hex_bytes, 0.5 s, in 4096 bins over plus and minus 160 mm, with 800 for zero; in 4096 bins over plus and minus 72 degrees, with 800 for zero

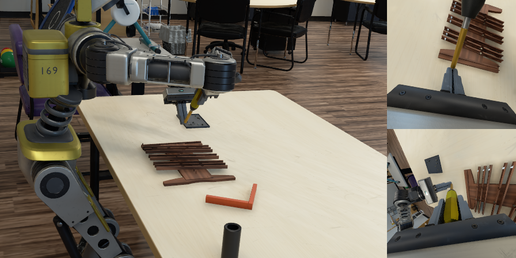R 58 524 1743, -23 77 59, 28 64 -72, 31. L 11 652 1854, 22 80 -56, -93 0 -37, 2. Base. Camera 1481, 2 34 94, 100 -7 0

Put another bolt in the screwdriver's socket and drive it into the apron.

800800800800800800CFD87D7FF7E7800800800FFF800800800
